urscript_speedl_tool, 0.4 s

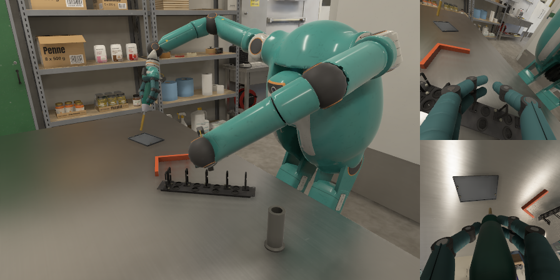R -285 314 1320, -15 88 -44, 78 -17 -60, 25, tips 0 -22 145, 12 19 146, -12 22 146. L -3 395 866, 8 47 88, 97 -23 4, 8, tips 0 13 146, 12 -12 147, -12 -13 147. Base. Camera 1259, -1 36 93, 100 2 0

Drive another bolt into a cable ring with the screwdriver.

speedl(in_tool([0.051, -0.011, 0.011, -0.20, -0.30, 1.18]), a=5) # right
rq_move(234) # right
set_thumb([0.000, 0.000, 0.000]) # right
set_index([0.000, 0.000, 0.000]) # right
set_middle([0.000, 0.000, 0.000]) # right
speedl(in_tool([0.000, 0.000, 0.000, 0.00, 0.00, 0.00]), a=5) # left
rq_move(238) # left
set_thumb([0.000, 0.000, 0.000]) # left
set_index([0.000, 0.000, 0.000]) # left
set_middle([0.000, 0.000, 0.000]) # left
set_base([0.000, 0.000, 0.000])
